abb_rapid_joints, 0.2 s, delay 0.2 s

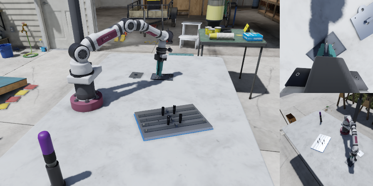R joints -49 67 51 -23 82 160, 340 393 795, -9 -9 -99, -71 70 0, 14. Camera 501 -946 1355, -19 87 -46, 98 20 -3
MoveAbsJ [-48.9,67.0,50.7,-23.1,82.1,159.9], vmax, fine, tool0;
g_MoveTo 13.8;

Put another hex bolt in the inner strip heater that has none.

MoveAbsJ [-49.0,66.9,51.7,-22.5,80.9,161.7], vmax, fine, tool0;
